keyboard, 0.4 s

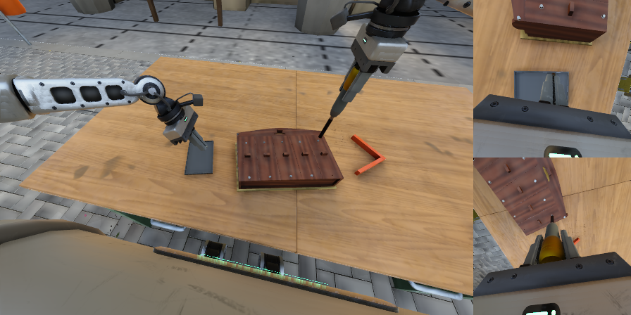R 276 227 362, 1 100 0, 20 0 98, 34. L -111 396 326, 46 88 -10, -14 -4 -99, 2. Base. Head 11 55. Camera 1238, 0 82 58, 100 0 0

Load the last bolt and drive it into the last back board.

R> x9 L> d24 r20 w30 k1 e2 l16 x2
